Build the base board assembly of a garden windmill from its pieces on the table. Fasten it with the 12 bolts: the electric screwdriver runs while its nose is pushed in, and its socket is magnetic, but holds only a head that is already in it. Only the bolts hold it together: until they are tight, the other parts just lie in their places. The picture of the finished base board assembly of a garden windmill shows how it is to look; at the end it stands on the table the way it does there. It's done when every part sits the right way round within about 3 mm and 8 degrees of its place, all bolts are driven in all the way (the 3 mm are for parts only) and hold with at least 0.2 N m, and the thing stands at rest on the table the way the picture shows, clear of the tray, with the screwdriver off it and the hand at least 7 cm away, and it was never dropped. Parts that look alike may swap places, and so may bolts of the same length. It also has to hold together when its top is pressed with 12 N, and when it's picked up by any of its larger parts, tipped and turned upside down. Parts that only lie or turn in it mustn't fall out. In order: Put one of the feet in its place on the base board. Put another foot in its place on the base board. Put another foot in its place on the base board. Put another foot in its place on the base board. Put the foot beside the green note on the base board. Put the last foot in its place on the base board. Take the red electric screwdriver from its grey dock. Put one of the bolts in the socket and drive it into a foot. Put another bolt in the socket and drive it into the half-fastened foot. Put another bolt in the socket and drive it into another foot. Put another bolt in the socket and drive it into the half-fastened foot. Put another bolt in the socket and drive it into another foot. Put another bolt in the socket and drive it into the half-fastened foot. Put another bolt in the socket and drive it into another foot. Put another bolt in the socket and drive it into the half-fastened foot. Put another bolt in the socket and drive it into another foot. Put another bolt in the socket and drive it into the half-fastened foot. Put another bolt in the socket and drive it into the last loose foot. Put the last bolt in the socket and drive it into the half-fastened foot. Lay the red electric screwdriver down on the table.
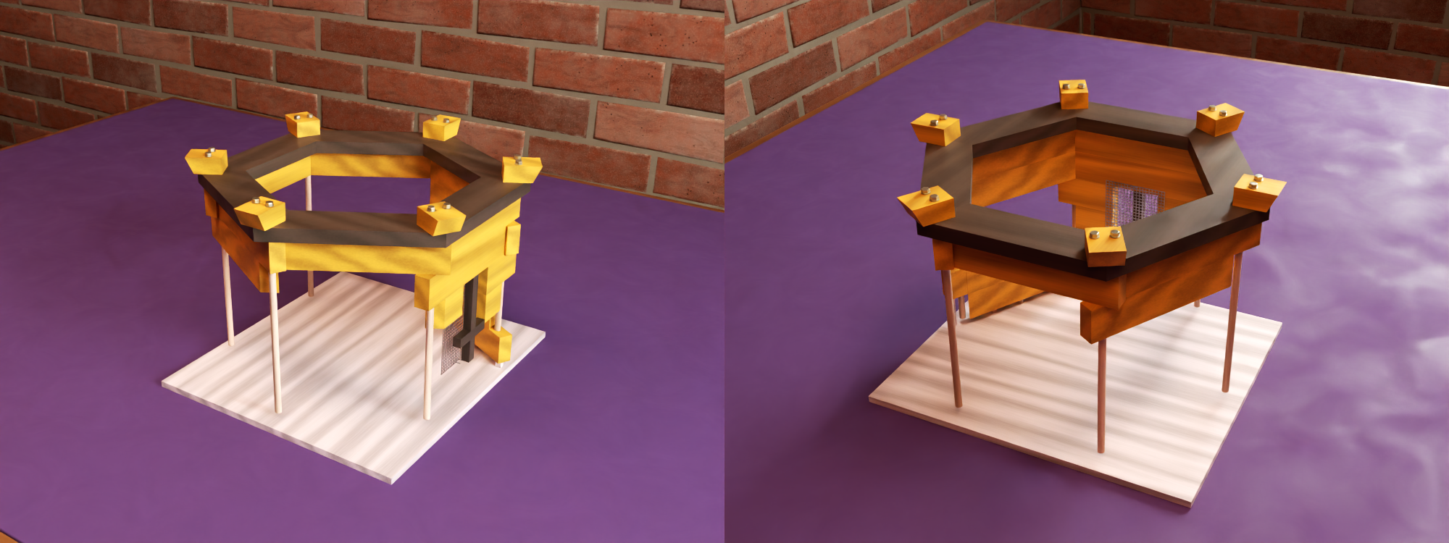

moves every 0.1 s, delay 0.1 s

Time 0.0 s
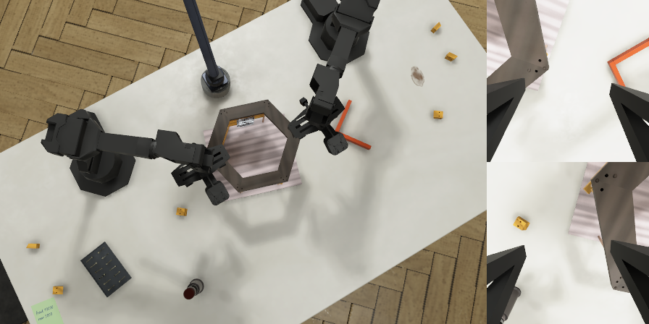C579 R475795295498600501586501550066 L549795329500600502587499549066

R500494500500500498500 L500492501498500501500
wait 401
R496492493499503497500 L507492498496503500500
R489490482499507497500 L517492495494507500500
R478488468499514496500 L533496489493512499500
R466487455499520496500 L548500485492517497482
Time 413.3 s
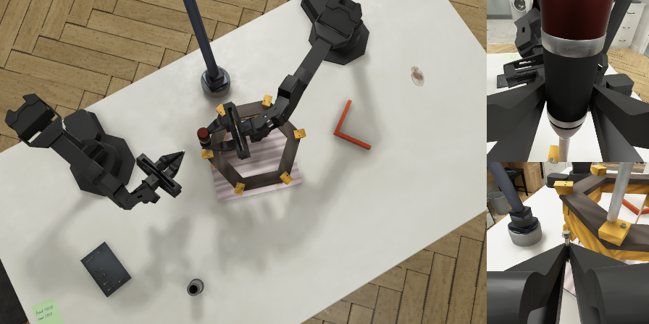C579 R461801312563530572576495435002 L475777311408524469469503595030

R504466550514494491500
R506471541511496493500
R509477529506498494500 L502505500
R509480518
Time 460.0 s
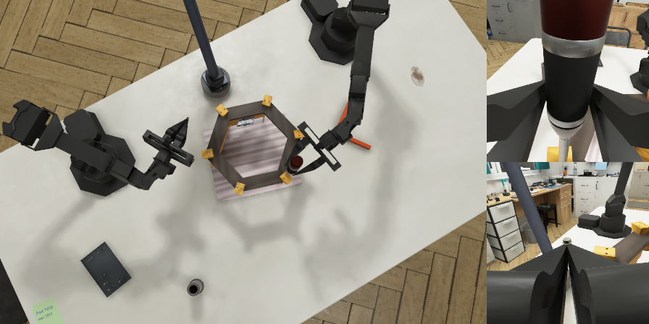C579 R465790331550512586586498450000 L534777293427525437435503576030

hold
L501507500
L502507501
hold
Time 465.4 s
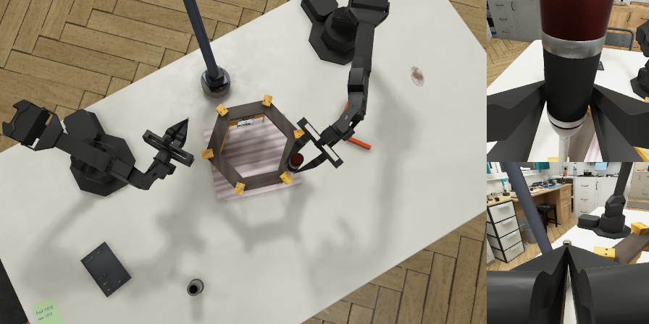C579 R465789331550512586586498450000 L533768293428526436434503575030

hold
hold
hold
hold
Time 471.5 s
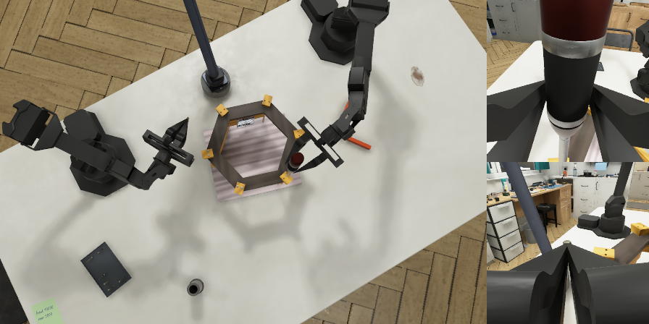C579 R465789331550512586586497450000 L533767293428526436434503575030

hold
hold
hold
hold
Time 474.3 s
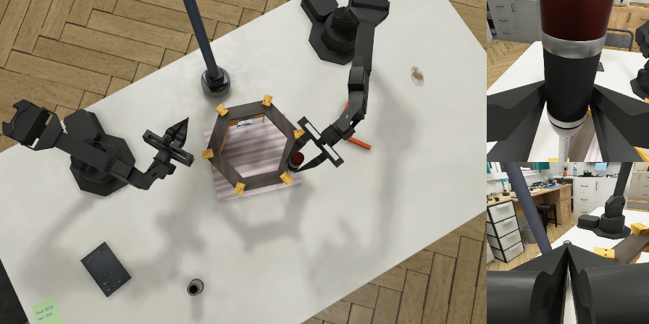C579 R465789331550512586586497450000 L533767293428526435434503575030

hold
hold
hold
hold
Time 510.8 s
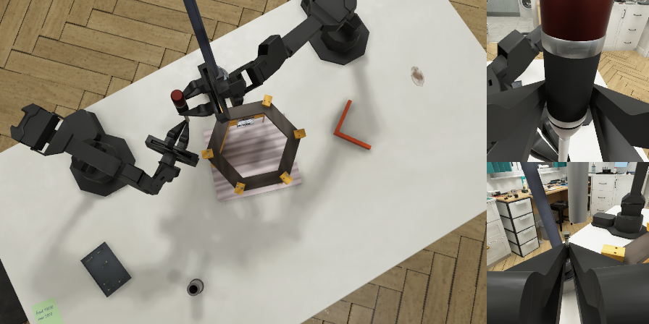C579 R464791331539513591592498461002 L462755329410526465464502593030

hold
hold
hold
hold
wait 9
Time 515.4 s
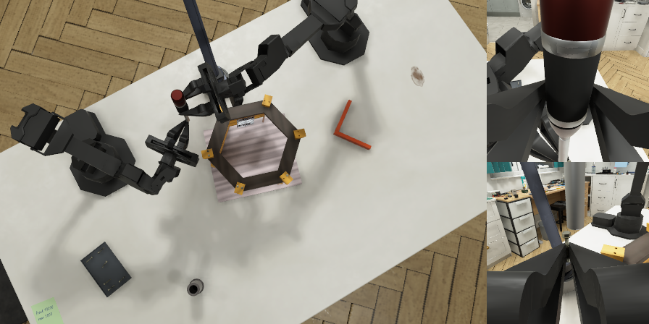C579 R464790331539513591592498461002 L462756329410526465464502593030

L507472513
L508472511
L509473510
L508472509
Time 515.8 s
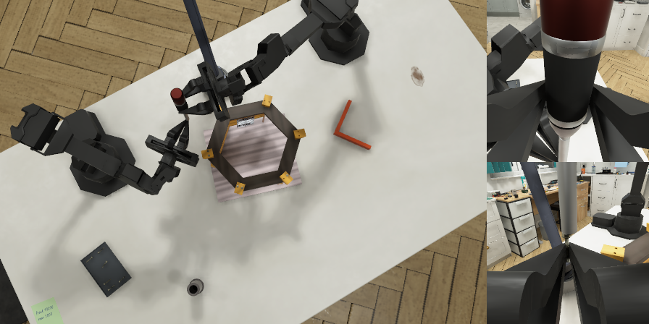C579 R464790331539513591592498461002 L461758331410526465464502593030

L508473509
hold
L506474509
hold
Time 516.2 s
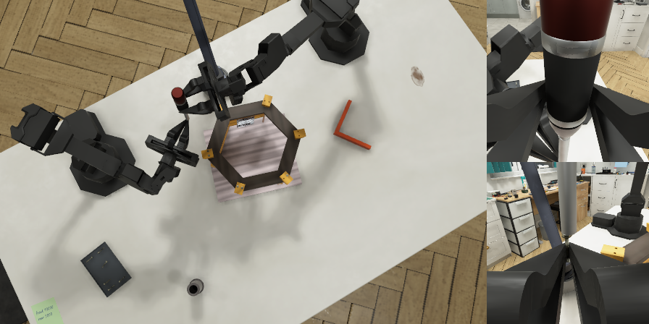C579 R464790331539513591592498461002 L461758331410525465464503593030

L505474509
hold
L504474510
hold
L504475510
L506475509
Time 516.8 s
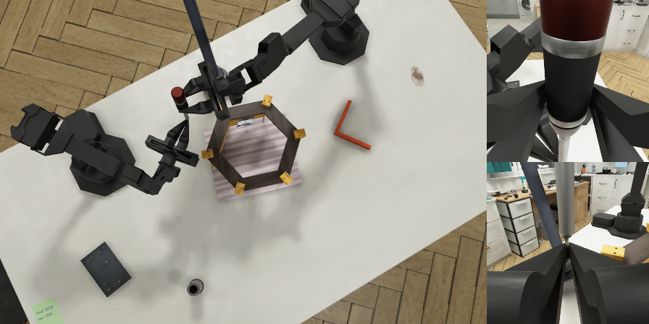C579 R464790331539513591592498461002 L461758331410525465464503593030

hold
L507475509
L507475509
L507476509
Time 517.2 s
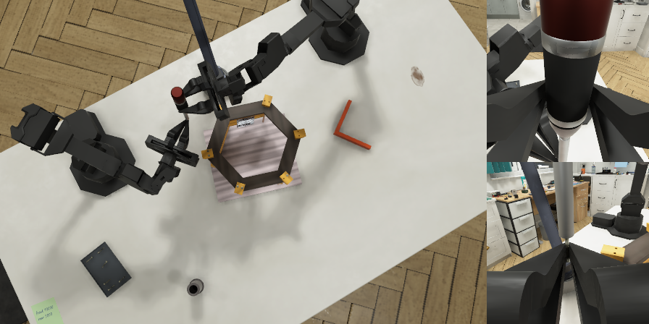C579 R464790331539513591592499461002 L461758331410525464464503593030

hold
L506477508
hold
L506477508
hold
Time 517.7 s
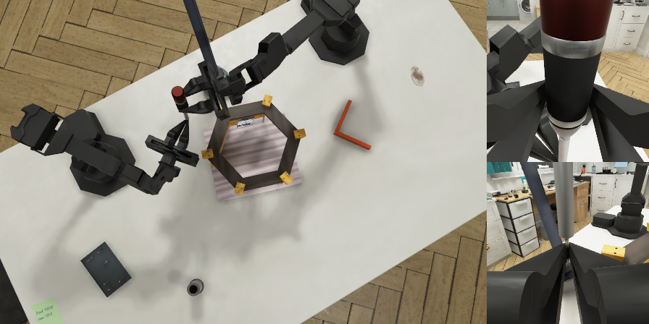C579 R464790331539513591592499461002 L461758332410524464464504593030

hold
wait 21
R501495499500500498514 L506475508498500504500
R502494499 L508471509497500505500
L508468509496500505500
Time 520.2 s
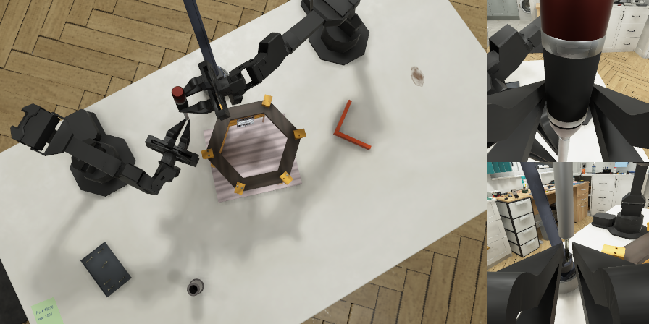C579 R464790331539513591592499461012 L461759332410524464464503593030

L509467509495500505500
R501494497
R499493493
R498493490
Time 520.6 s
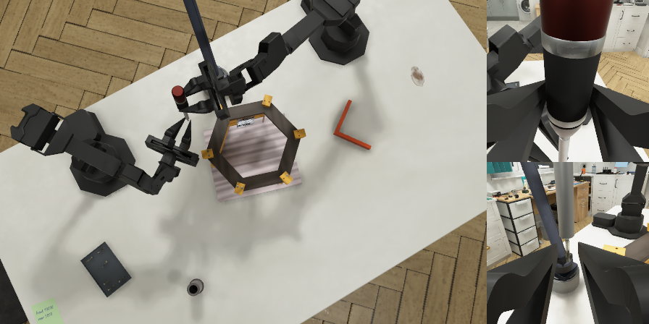C579 R464790331539513591592499461016 L461758332410524464464504593030

R497493489
R497494486499501498495
R496496480497501498500
R496503469494503499496
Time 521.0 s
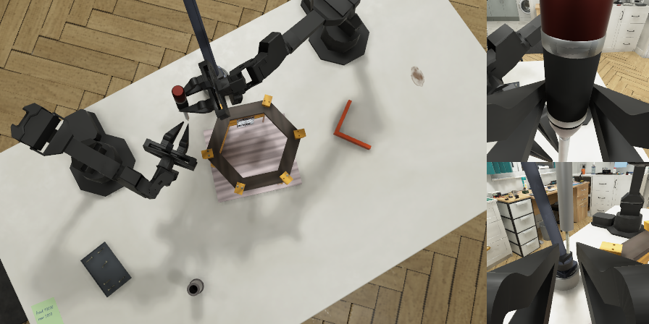C579 R463790328539513591592499461011 L461758332410524464464504593030

R497515457488506501497
R498526448483509504503
R498534442480511506500
R496537440478511507500
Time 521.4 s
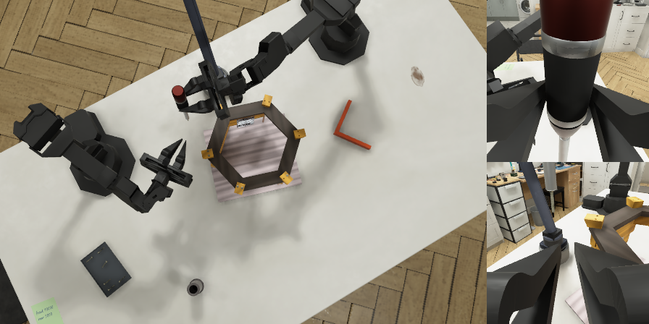C579 R461796315544526586589497455012 L461758332410524464464504593030

R492537439477510508500
R487536440477510508500
R483535440477509509500
R480535440478508509500 L509468504
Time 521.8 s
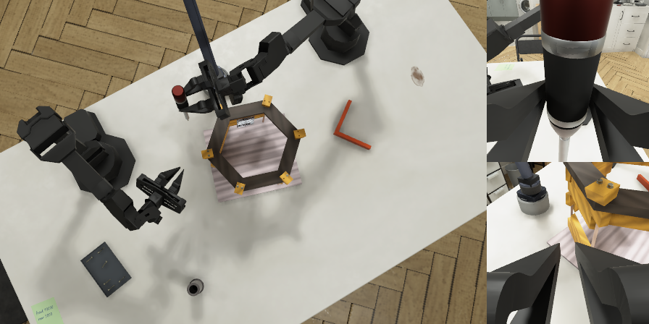C579 R458809297549549572584494446012 L461758332410524464464504593030

R477535440478507509500 L510467496497499504500
R474534440479507510500 L517466485498497503500
R471532440479506510500 L530468470499495502500
R467529440480506511500 L542479458499493501500
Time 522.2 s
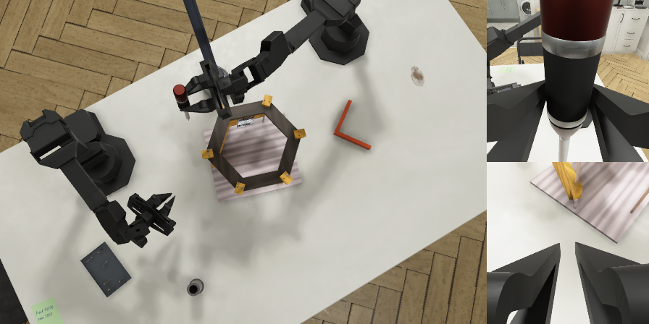C579 R450821279547569555580491441012 L463754330410523464464504593030

R463526440480505511500 L552486451499492500500
R459524440480504512500 L559486452498491501500
R456523441481503513500 L562482459497491502500
R453521442482502513500 L563479465496492504500
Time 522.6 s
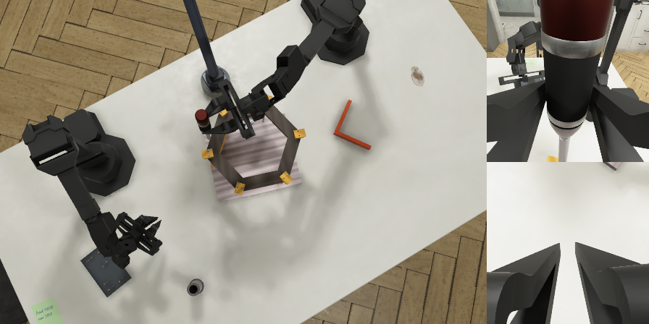C579 R438831261539584537579490439012 L479754314414526456456504590030

R450518445482502513500 L564481469497492504500
R448516448483501513500 L565479472497492504500
R446516451483501514500 L565478473496491503500
R445515454484500514500 L564479476496492503500
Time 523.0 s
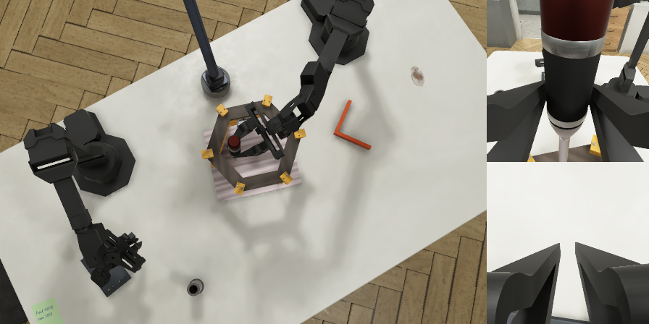C579 R421839245526594521579492439012 L498758300418526449448503585030

R444514457485499514500 L563482481495492503500
R446512461487499513500 L560486486496493503500
R451511466489498512500 L555488492495493503500
R459510473491498510500 L546487499495494504500
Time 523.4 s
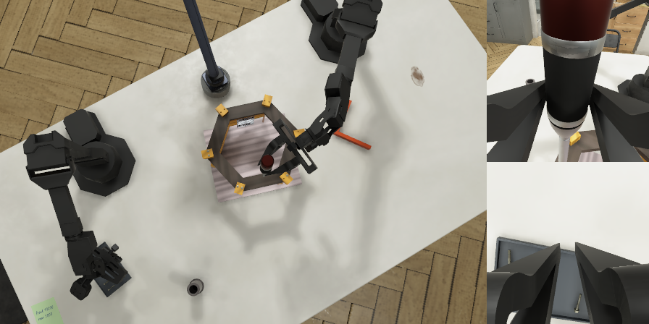C579 R404844234511599508581496441012 L517762290423527442440504580030

R469510482493498507500 L534486506
R478509488495499505500 L523484509495497503500
R485509494 L515481511
R491509498 L510479512
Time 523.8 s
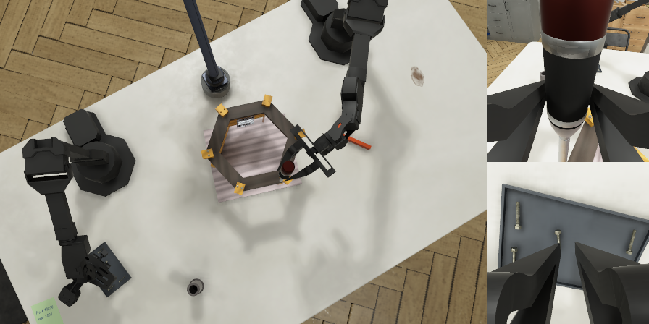C579 R394848229503600502582499442012 L528767288426526438437503577030

R495508500 L507478512
R497506500 L506477511495499503500
R498505500 L506476510
R498504500 L505475509
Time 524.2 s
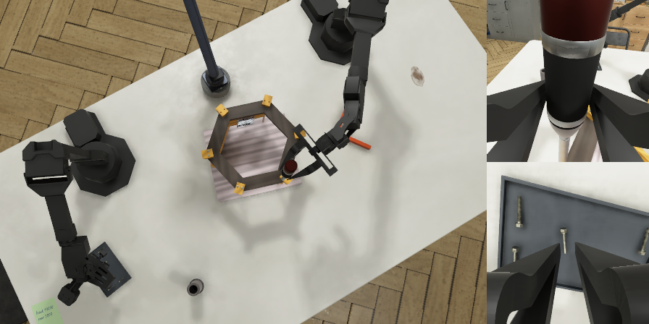C579 R392851229502600501582499442012 L529769290426526438437503577030

hold
hold
R498499499
R498499499
hold
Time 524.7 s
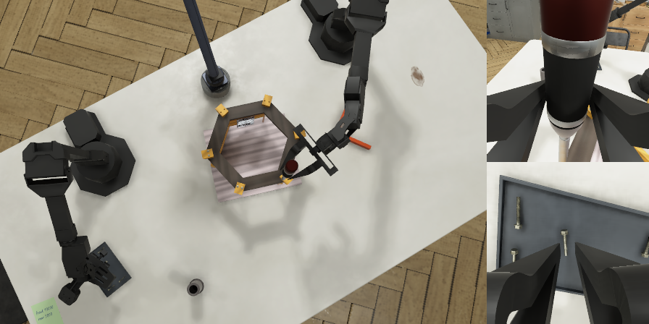C579 R392852229502600501582499442012 L530770290426526438437503577030

hold
hold
hold
hold
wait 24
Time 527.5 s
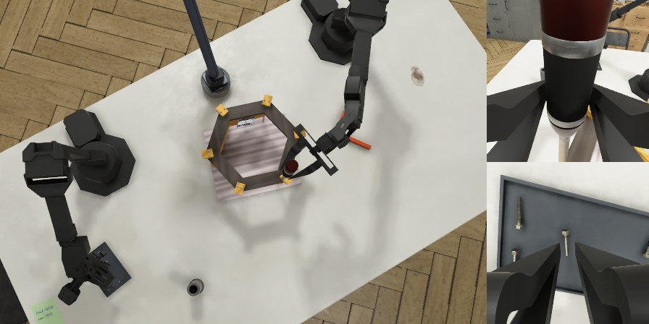C579 R392852229502600502582499442012 L530770290426526438436503577030

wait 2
R499499498
R498501498 L503472508
R497504497 L504473509
R496506496 L505474510
R496507496
R497506497 L506473510
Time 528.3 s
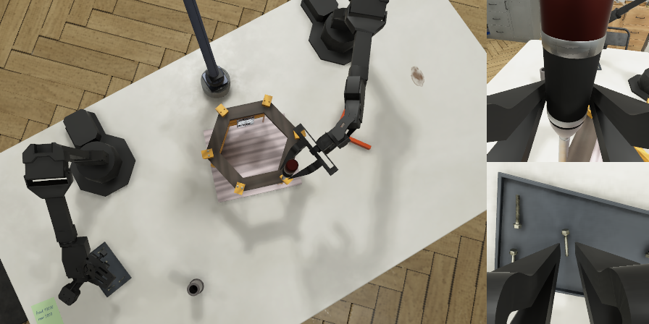C579 R392853229502600502582499442012 L530770290426526438437503577030

R498506499 L506473509
R499505499 L505473509
R499505500 L505474509
R499504499 L504474509
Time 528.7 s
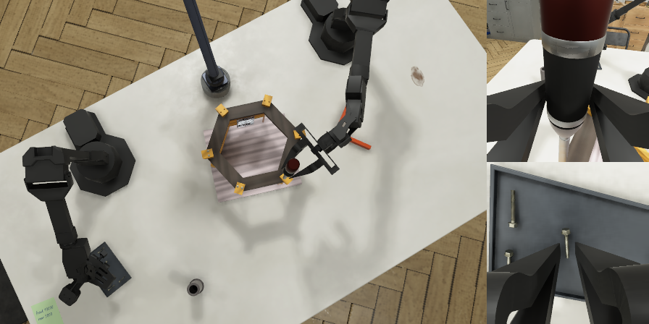C579 R391855228502600501582499442012 L531770290426526438436503577030

R499504500 L503475508
L503476508
L502476508
L502477507
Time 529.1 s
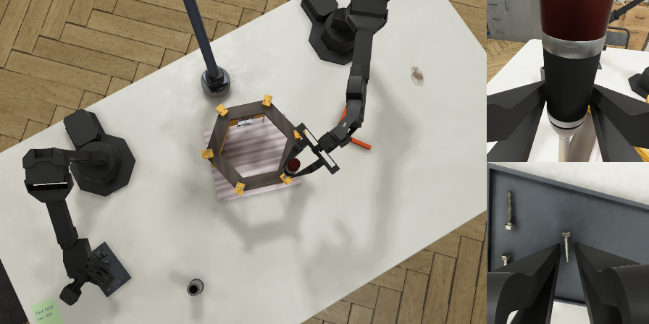C579 R391857228502600501582499442012 L531771291426526438437503577030

L502477507
hold
hold
hold
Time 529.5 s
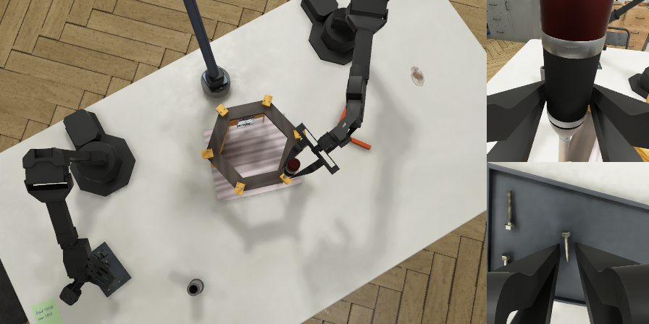C579 R391857228502600501582499442012 L531772291426526438436503577030

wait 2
R499501500500500501497
R499500500500500501505 L502477507
R501499499499500500505 L501481508
R501499499499500500505 L501482508
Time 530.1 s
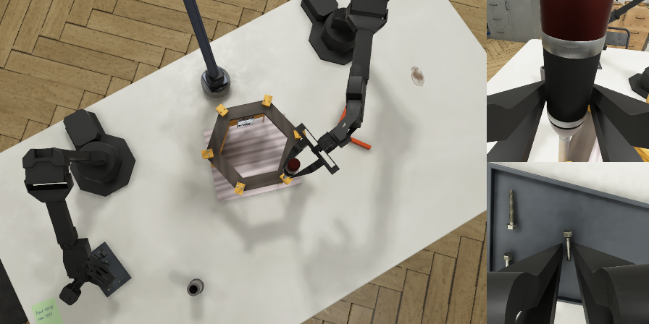C579 R391857228502600502582500442008 L531772291426526438436503577030

R500499499500500500505 L501481507
R500499499500500500505 L502479507
R500499499500500500505 L502478508
L502478507
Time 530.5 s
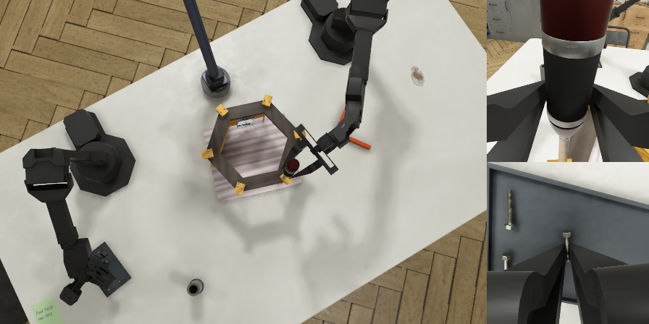C579 R391857228502600501582500442002 L531775291426526438436503577030

R500498499 L502478506
R501489497498500500500
R501478494496499500500 L502477506
R501470493
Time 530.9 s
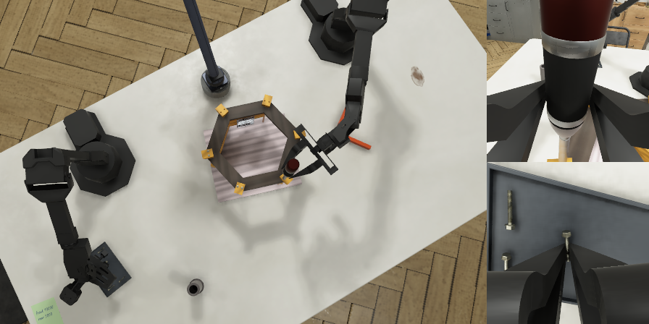C579 R391857228502600502582500442002 L531775291426525438436503577030

R502465492
R502469492496498500505
R502475493
R502481493
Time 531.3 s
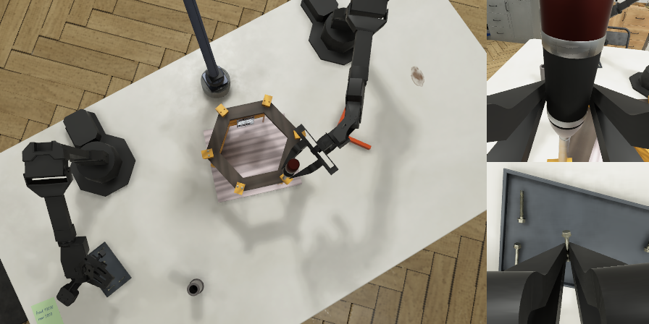C579 R391850228501600501582500443002 L531775291426525438436503577030

hold
hold
hold
hold
hold
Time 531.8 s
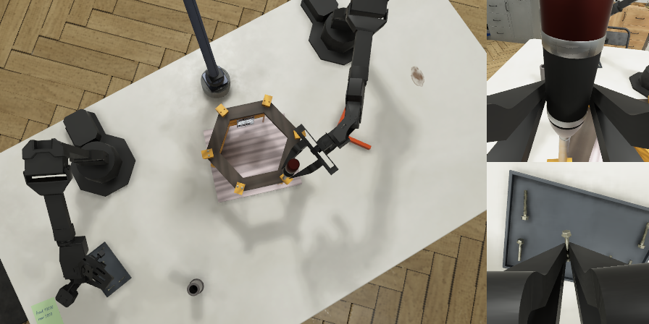C579 R391849228501600502582500443002 L531775291426525438436503577030

hold
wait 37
R502487495
R508478496497500498500
R516470500498501496500 L502478506
